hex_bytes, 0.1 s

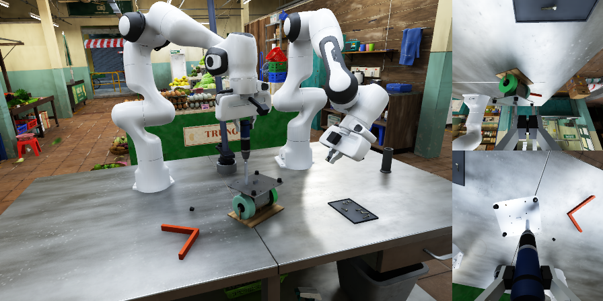R 51 215 910, 0 100 0, -84 0 -54, 31. L 345 350 929, -60 79 -15, 25 1 -97, 3. Camera 541, -1 31 95, 100 5 0

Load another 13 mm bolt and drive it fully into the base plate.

8008007F9800800800FFF800800800800800800FEC
